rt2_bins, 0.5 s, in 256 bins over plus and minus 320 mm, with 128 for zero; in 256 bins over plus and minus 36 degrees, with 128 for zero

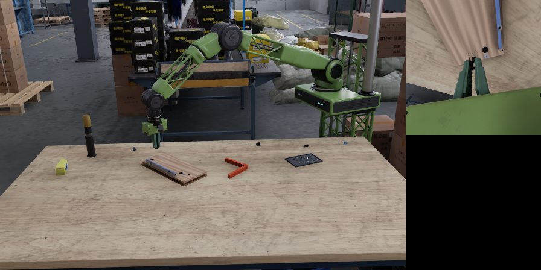R 1089 116 70, -1 0 -100, 93 36 -1, 8. Base. Camera 1480 1907 845, -31 -88 -37, -94 34 -3

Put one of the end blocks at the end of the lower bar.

0 128 128 128 128 128 128 241 157 117 134
